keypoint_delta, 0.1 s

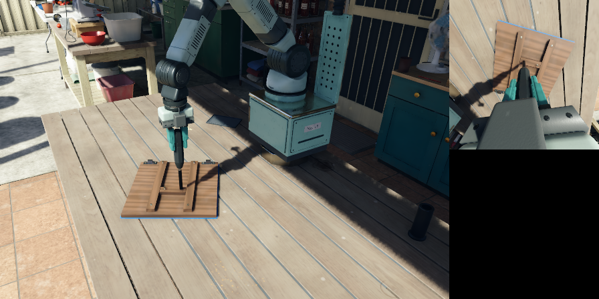R -141 531 967, 0 100 0, -91 0 -41, 29. Camera 729, 0 49 87, 100 0 0

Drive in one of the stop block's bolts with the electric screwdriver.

R500503500474500488527500512
